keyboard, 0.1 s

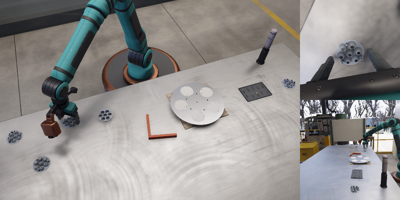R -391 1022 702, 0 100 -1, 95 0 -30, 86. Base. Camera 1046, 0 78 63, 100 0 0

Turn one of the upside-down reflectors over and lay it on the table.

> f1 z3
